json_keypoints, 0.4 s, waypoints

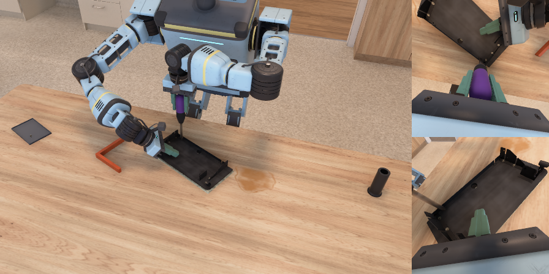R 439 -12 31, -36 64 -68, 87 50 0, 0. L 338 -23 170, 0 0 -100, 1 -100 0, 34. Base. Camera 1341 382 942, -73 -22 -65, -30 95 1
{"right": {"points": [482.2, -88.6, 112.4, 430.1, -17.3, 30.5, 447.4, -7.3, 30.6]}, "left": {"points": [338.0, -23.1, 289.8, 338.1, -50.4, 169.8, 337.6, 4.0, 169.8]}, "base": [0.0, 0.0, 0.000]}

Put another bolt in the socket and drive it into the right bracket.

{"right": {"points": [481.9, -88.6, 109.0, 429.6, -17.9, 26.6, 447.0, -7.9, 26.6]}, "left": {"points": [338.2, -22.9, 288.8, 337.8, -45.8, 168.8, 337.8, -0.5, 168.7]}}
